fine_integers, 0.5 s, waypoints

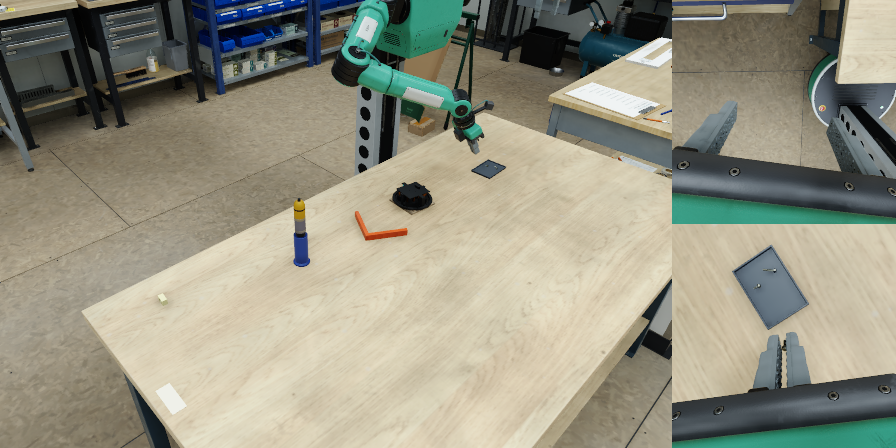R 533 -228 112, 16 44 -88, 93 -36 -1, 6. L 336 475 407, 0 0 -100, -19 -98 0, 92. Base. Camera 1376 -1687 960, -59 56 -59, 69 73 0
53330,-22824,11170,-23143,-15848,-5641,614,33633,47494,40664,31231,-3020,10,9239,0,0,0

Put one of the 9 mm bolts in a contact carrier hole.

49618,-35251,12216,-28061,-15145,1657,13,33662,47495,40667,31232,-3019,-2,9239,-1,-4,-1
